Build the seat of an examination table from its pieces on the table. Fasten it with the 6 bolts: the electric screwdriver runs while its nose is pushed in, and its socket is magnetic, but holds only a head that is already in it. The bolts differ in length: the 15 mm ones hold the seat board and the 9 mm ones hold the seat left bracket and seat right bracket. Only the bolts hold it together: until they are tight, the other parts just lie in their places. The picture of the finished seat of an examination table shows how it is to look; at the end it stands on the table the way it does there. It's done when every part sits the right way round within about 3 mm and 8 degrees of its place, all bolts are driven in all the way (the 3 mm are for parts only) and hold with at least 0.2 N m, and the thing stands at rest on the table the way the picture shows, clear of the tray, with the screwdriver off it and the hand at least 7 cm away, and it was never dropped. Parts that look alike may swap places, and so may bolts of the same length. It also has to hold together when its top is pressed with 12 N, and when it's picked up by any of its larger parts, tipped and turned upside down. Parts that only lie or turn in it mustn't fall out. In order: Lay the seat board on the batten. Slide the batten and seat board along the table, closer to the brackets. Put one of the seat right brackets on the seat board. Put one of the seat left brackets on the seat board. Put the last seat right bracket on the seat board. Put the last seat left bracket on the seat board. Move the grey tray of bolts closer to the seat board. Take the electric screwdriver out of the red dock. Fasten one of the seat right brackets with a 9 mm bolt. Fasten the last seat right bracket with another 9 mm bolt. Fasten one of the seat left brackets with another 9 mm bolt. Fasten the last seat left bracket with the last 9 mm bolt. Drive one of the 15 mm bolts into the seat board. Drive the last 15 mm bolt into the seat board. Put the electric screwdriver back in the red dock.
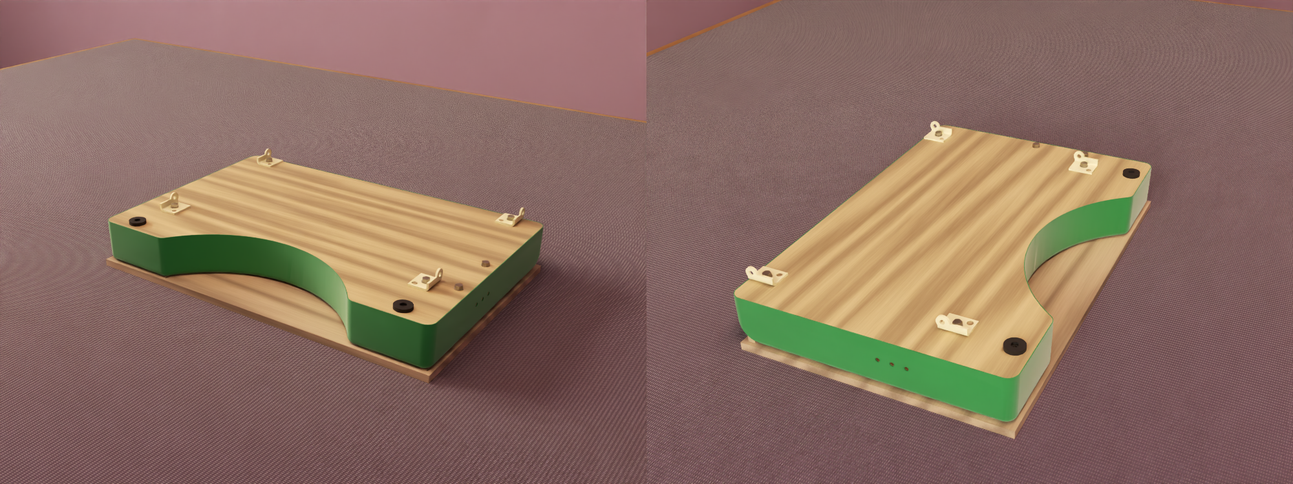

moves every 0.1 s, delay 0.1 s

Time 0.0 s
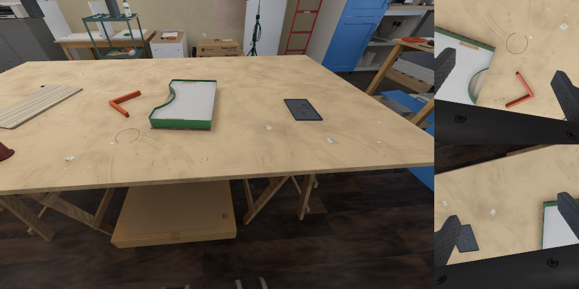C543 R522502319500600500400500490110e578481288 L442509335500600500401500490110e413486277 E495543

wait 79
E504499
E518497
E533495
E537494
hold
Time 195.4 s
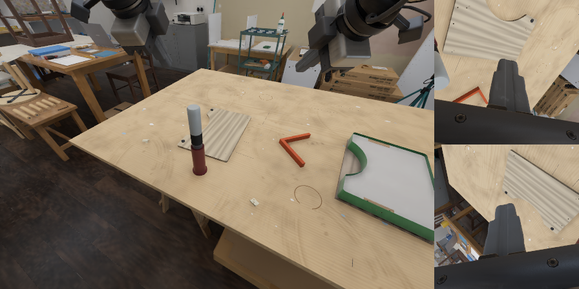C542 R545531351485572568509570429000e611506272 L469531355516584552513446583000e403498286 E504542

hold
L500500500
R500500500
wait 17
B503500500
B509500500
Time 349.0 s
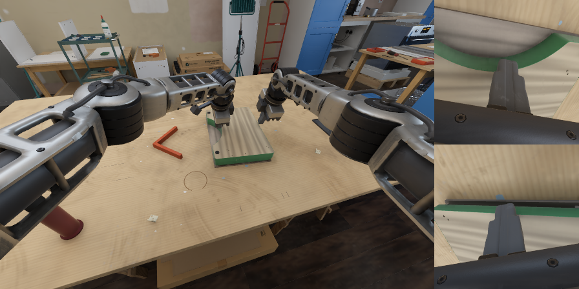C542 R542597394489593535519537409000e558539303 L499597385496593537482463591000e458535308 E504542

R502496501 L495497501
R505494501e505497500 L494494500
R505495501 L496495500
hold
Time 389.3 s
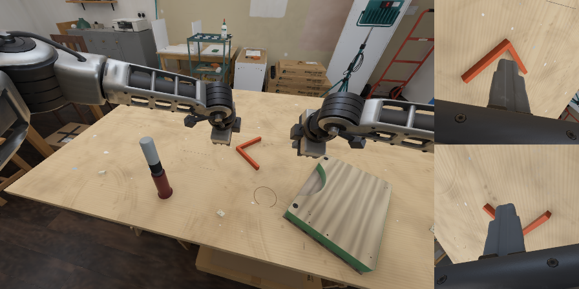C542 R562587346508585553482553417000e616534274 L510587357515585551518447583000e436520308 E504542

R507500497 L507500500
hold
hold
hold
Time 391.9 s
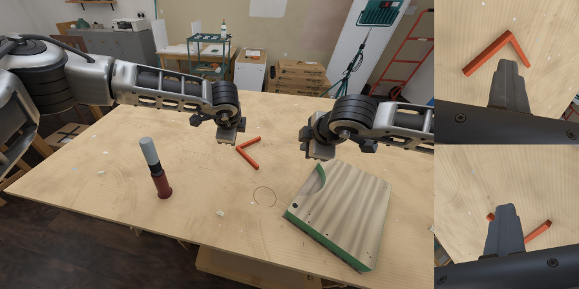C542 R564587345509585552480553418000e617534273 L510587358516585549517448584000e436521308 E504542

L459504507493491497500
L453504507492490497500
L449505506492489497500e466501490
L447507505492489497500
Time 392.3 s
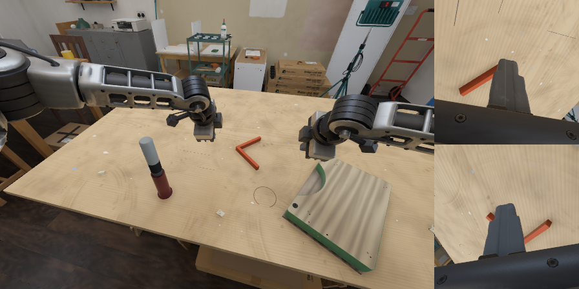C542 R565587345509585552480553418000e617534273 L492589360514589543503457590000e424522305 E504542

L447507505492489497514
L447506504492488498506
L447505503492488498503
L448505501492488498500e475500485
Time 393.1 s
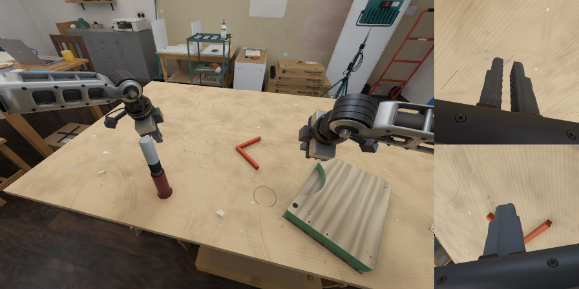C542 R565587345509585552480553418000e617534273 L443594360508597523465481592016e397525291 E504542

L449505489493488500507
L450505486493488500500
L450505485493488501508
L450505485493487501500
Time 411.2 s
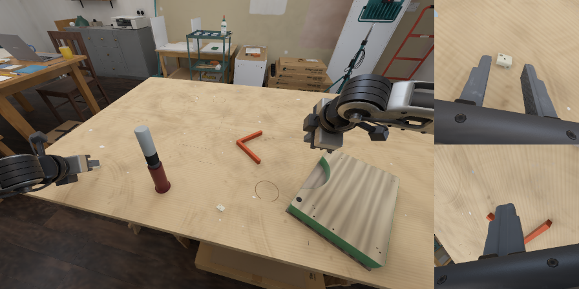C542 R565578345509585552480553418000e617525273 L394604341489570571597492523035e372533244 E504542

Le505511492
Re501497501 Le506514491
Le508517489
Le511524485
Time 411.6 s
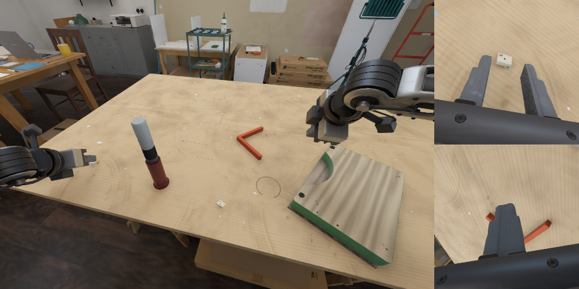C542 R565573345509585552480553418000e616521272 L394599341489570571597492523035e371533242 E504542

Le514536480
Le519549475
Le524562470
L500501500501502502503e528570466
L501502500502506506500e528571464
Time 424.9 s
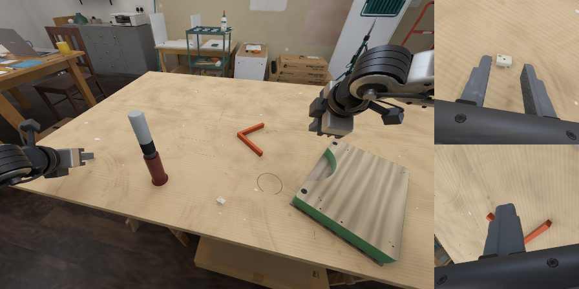C542 R565569345509585552480553418000e616516271 L394595341489567573599500515034e371537238 E504542

L499507507500499501500
L499509508
L499510508500499500500
L500508507
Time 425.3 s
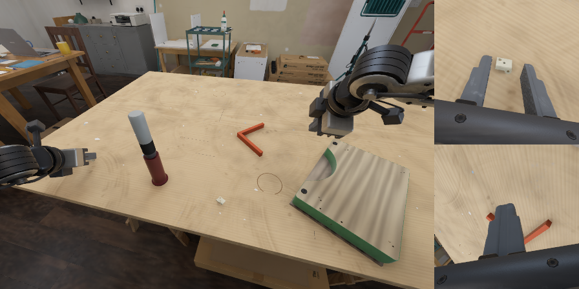C542 R565569345509585552480553418000e616516271 L394598343488567573599501516034e371533243 E504542

L500506505500499500500
L499505504
L499504504
L500504503
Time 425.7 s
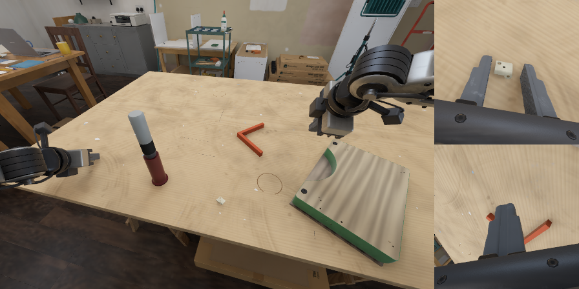C542 R565569345509585552480553418000e616516271 L393601346487567573599501517034e372531248 E504542

L500504502e500503502
hold
hold
hold
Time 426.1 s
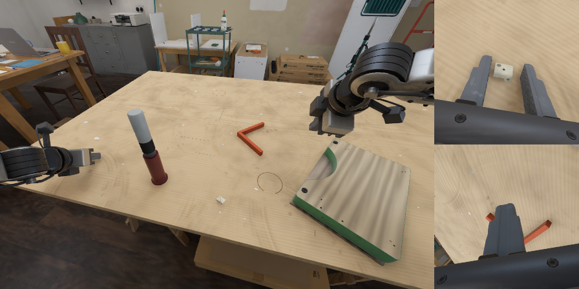C542 R565568345509585552480553418000e616515271 L393601347487567573599501517034e372530249 E504542

L500500500500500500465
hold
hold
hold
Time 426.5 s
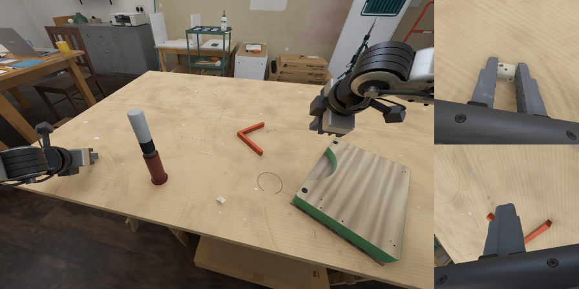C542 R565568345509585552480553418000e616515271 L393601346487567573599501517021e372530249 E504542

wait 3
L500496501
L500492501
L500487500
L500484500
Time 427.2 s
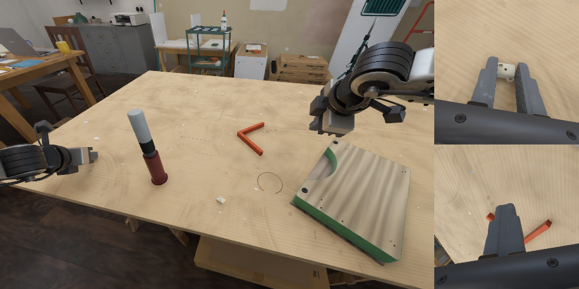C542 R565568345509585552480553418000e616515271 L393599347487567573599501517021e372530248 E504542

L499479500
L499477500
L500481500e499500493
L500487500
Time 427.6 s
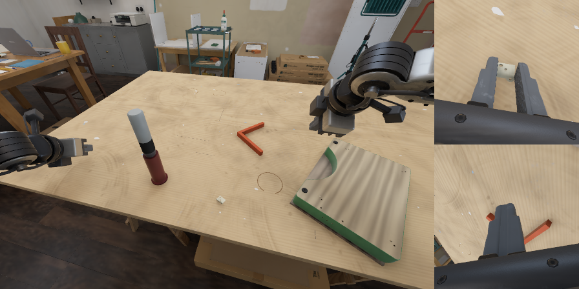C542 R565568345509585552480553418000e616515271 L393590347487567573599501517021e371532243 E504542

L500493501
hold
hold
hold
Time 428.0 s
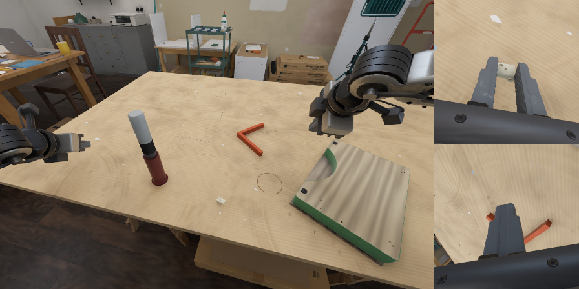C542 R565568345509585552480553418000e616516271 L393588347487567573599501517021e371533243 E504542

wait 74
L500500500500500499500
L501501500500496493500
L501501500499492485500
L503502501497488476500
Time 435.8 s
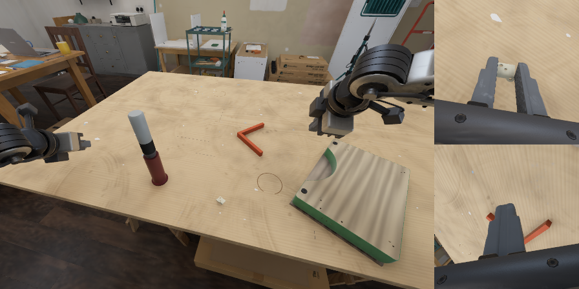C542 R565568345509585552480553418000e616516271 L393588347489568573598494521021e371533243 E504542

L504502501496485470500
L504502501494483468500
L504503501493482467500
L505502502492481468500
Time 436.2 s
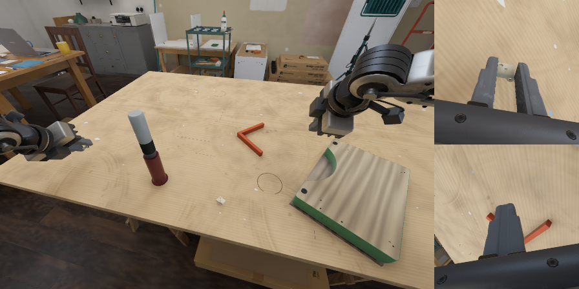C542 R565568345509585552480553418000e616516271 L395589347507574567574451546021e371532243 E504542

L505502501490481468500
L505502501489481469500
L505502501488481469500
L505502501486481470500
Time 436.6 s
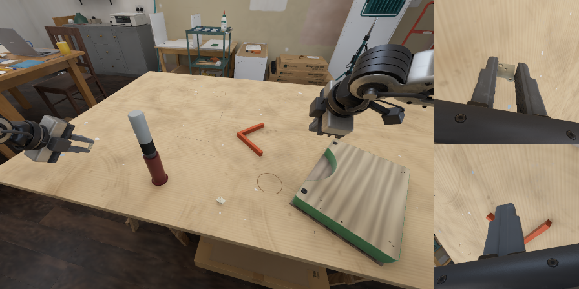C542 R565568345509585552480553418000e616516271 L397590348522576561535436568021e372531245 E504542

L505502500485481470500e502500510
L505502500484481471500
L504503500482481472500
L505503501481482472500
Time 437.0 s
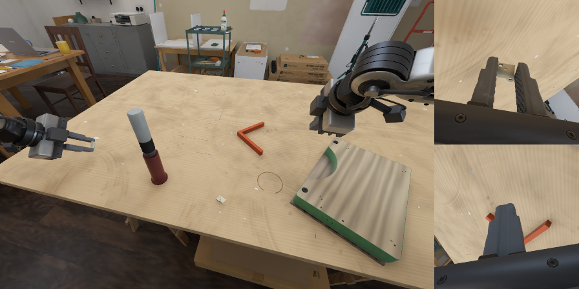C542 R565567345509585552480553418000e616515271 L399590348540575552485449585021e372529249 E504542

L505505501480482473500
L504506502480483475500
L504508502481485478500
L503513501487490485500
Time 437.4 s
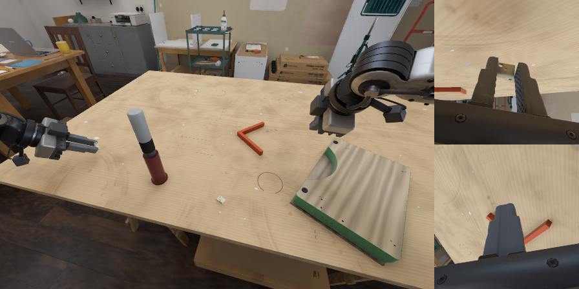C542 R565567345509585552480553418000e616515271 L401593349556570544449487585021e374528257 E504542

L501517501
L500515500499499499500
L501510500
L500507500500500500500
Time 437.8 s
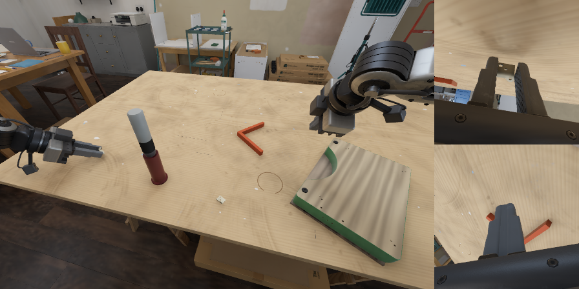C542 R565567345509585552480553418000e616515271 L401599349560568542443500582021e376530262 E504542

L500506500
L500504499
hold
hold
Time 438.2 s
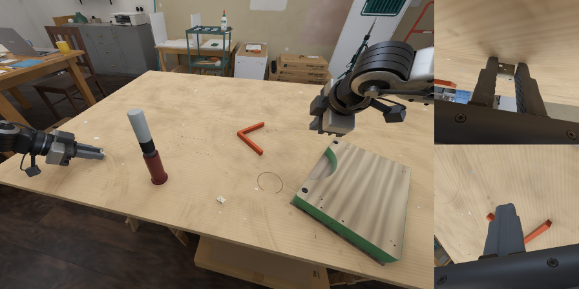C542 R565567345509585552480553418000e616515271 L401601349560568542443499582021e376530262 E504542

hold
L500501500
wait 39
L500501500500500500515
hold
hold
hold
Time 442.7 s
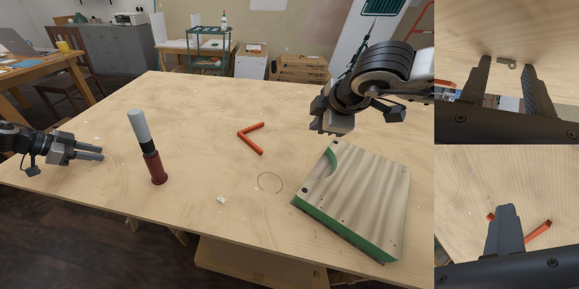C542 R565567345509585552480553418000e616515271 L401601349560568542443500582035e376530263 E504542

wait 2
L500498499
L499491498
L498483499
L498479499
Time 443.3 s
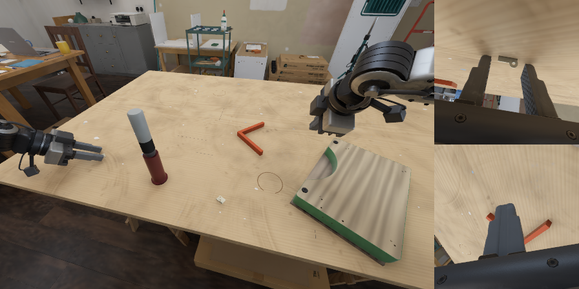C542 R565567345509585552480553418000e616515271 L401599348560568542444500583036e376530261 E504542

L498480499
L498483499
L499488499
hold
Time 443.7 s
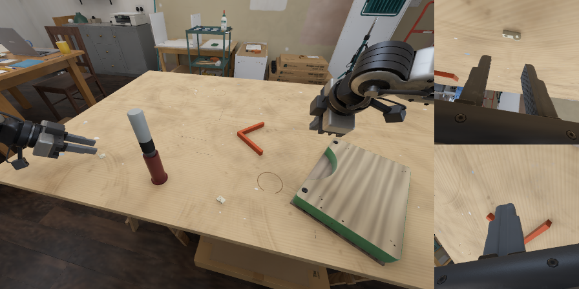C542 R565567345509585552480553418000e616515271 L400591348560568542443499582036e375529258 E504542

L500499500
hold
hold
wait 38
L500500500502502502500
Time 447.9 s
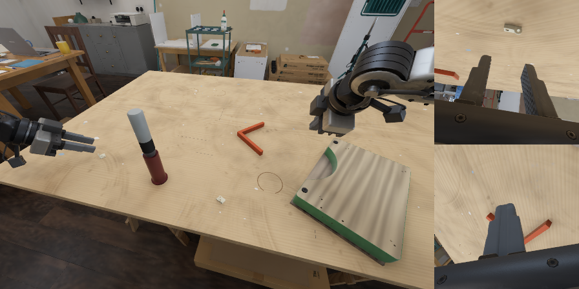C542 R565567345509585552480553418000e616515271 L400590348560568542443500582036e375528257 E504542

L500500500505507506500
L499501501509513510503
L500502501513519515500
L500502500516523517494
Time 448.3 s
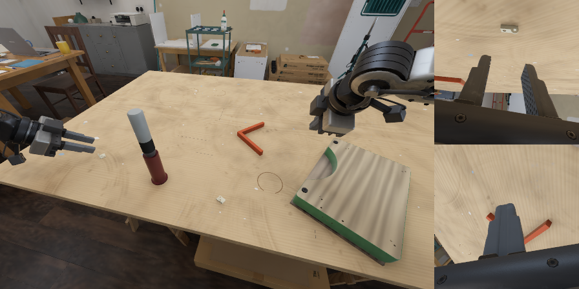C542 R565567345509585552480553418000e616515271 L400590348558571540456485589039e375528258 E504542

L500501501516525518500
L500502501515526518500
L500502501515526517500
L499503500515526517497
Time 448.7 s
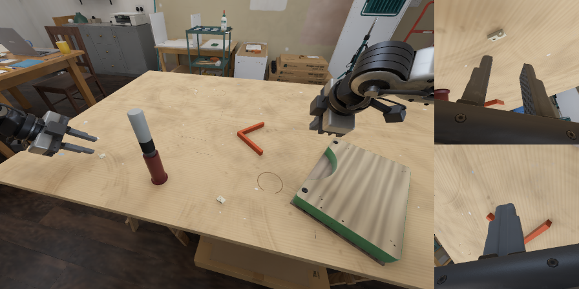C542 R565567345509585552480553418000e616515271 L400591348553577536499458591033e375528260 E504542

L500503500514527517500
L500502501514528516500
L499502501513528516500
L498502500512528516500
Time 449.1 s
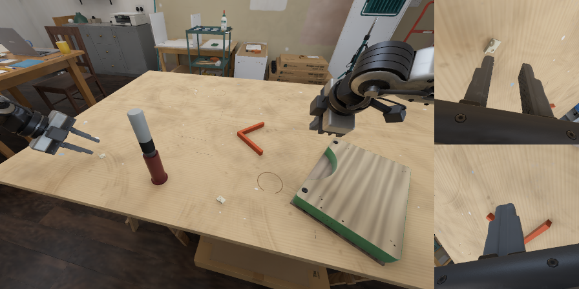C542 R565567345509585552480553418000e616515271 L399592348547582532546446571030e376528261 E504542

L499502500512529515500
L500502500512529515497
L499502500511529515507
L499501500510530514507
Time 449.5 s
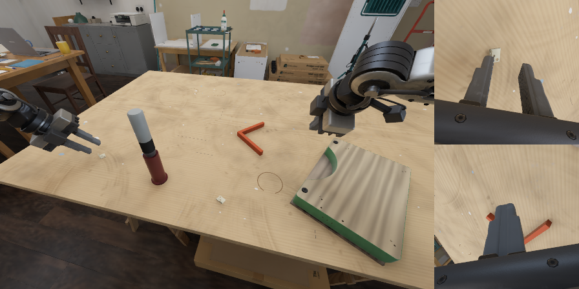C542 R565567345509585552480553418000e616515271 L399593348541587529578450539029e377527263 E504542

L500502500509531513500
L500503500509531513500
L499502501509531513500e503496507
L499501501508531513497
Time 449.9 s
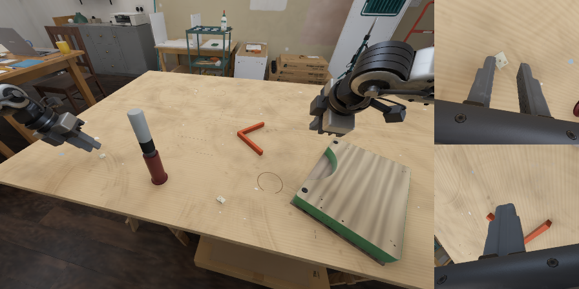C542 R565567345509585552480553418000e616515271 L399594349534591524594466493026e378527265 E504542

L499501501507531512507
L499502500507532511500
L500501500506533511500
L500501500506533511500
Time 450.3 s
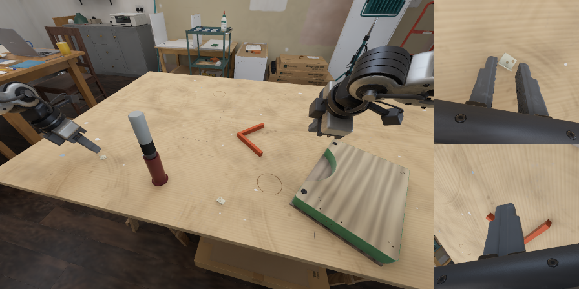C542 R565569345509585552480553418000e616516271 L398596349528594519584486447023e379528268 E504542

L499501500505532511500
L499502500504533510496
L499501500503533510500e505496508
L499501500503533509500
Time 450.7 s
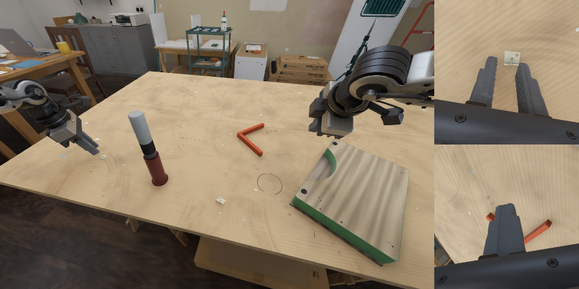C542 R565569345509585552480553418000e616516272 L398596349520597514549503413019e380528271 E504542

L500501501502534509500
L499502501502534508500
L499501501501534508500
L499501500500534508497
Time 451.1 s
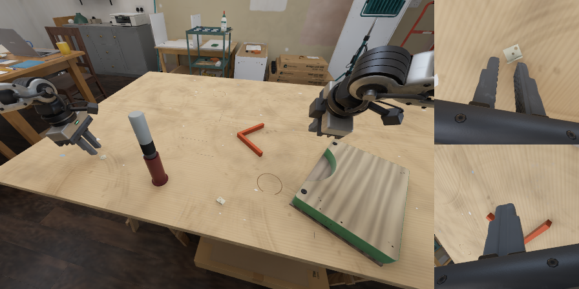C542 R565569345509585552480553418000e616516271 L398597349513599509500509400019e382527274 E504542

L500502500500534507507
L499502500499533506500e506496507
L499501500498533506500
L499500500498530505500
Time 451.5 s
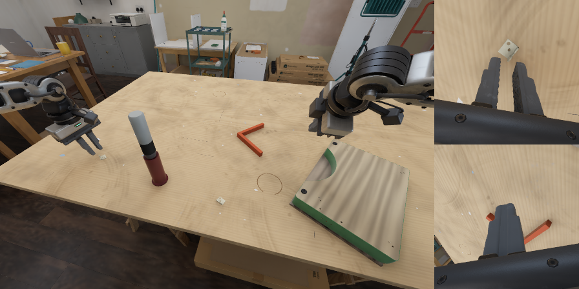C542 R565569345509585552480553418000e616516271 L398597349506600504450506413016e385526277 E504542

L499501499498523504500
L500501500499514502503
L501500500500506501500
L500500500500501500495
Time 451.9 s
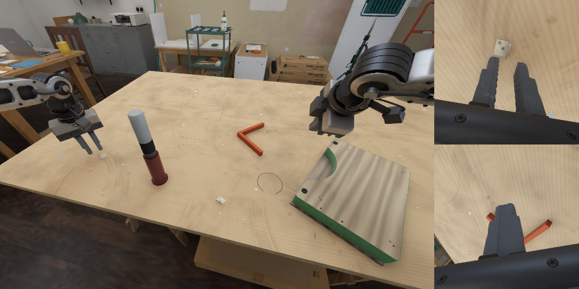C542 R565568345509585552480553418000e616515271 L397597349500600500424500436019e386525280 E504542

L499500500500500500500
L500500500
hold
hold
hold
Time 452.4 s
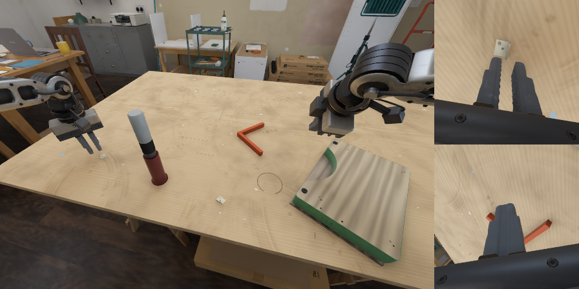C542 R565568345509585552480553418000e616515271 L397597349500600500423500437014e386525280 E504542

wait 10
L500500500500500500503
L500503500
L501508500500500500495
L501510500
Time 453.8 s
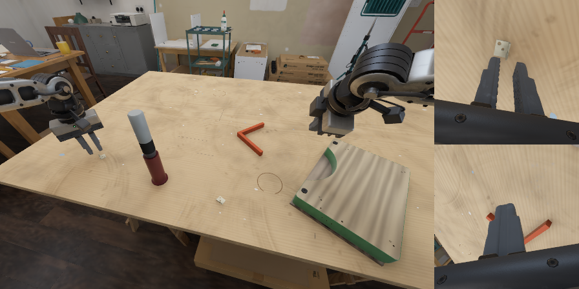C542 R565568345509585552480553418000e616515271 L397598349500600500423500437017e386525280 E504542

L500508500500499500500
L500507500
L500507500
hold
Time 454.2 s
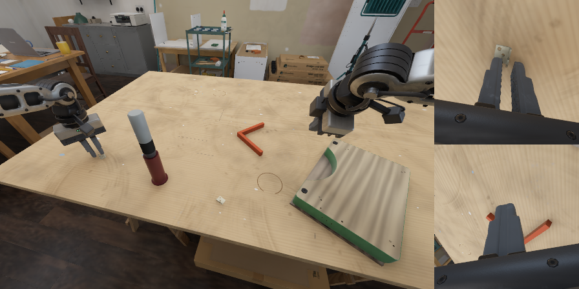C542 R565568345509585552480553418000e616515271 L398602349500600500423500436012e387527280 E504542

L500501500
L500500500500500500488
hold
hold
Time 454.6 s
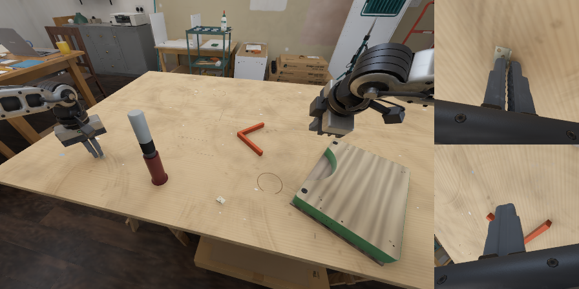C542 R565568345509585552480553418000e616515271 L397602349500600500423500436001e387527280 E504542

hold
hold
L500497500
L500492500
